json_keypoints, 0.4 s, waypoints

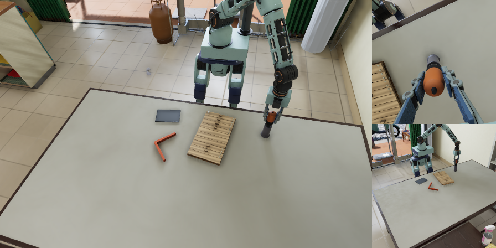R 462 320 146, 0 2 -100, 15 99 2, 37. Base. Camera 1201 130 1025, -57 -20 -80, -23 97 -8
{"arm": {"points": [461.3, 317.8, 265.6, 457.4, 292.2, 145.0, 466.1, 348.2, 146.2]}, "base": [0.0, 0.0, 0.000]}

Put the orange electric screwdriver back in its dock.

{"arm": {"points": [460.9, 317.3, 262.7, 457.9, 296.1, 142.3, 465.2, 342.6, 143.2]}}
